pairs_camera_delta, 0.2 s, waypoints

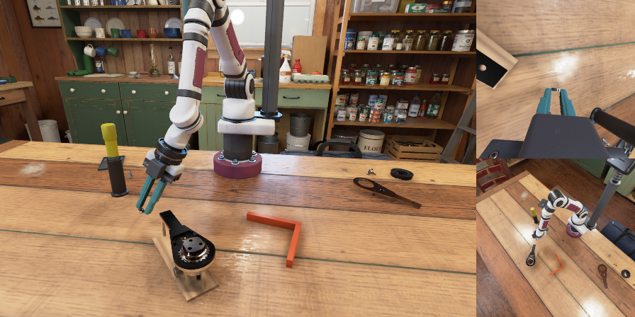R -224 115 644, -47 84 28, -83 -52 17, 15. Camera 395, 1 -93 -38

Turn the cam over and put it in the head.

position x=-1 y=+1 z=+0 rotation rx=-5.5 ry=+17.5 rz=+0.7 grip=-5
